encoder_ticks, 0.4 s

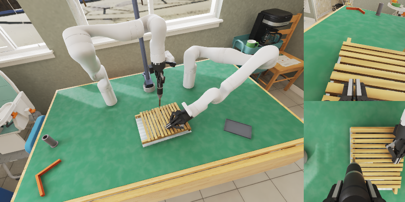R joints 14 45 -87 89 -136 -89 -7, 281 36 281, 0 0 -100, 100 7 0, 36. L joints -36 79 -62 119 4 4 82, 452 43 69, 7 -86 -50, -98 -17 15, 3. Camera 908 -95 795, -69 8 -72, 21 97 -10
2204,2554,1054,3057,505,1035,1972,36,1633,2944,1342,3403,2096,2093,2977,3

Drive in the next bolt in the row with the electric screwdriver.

2204,2554,1054,3055,504,1033,1973,27,1637,2943,1347,3402,2095,2093,2975,7
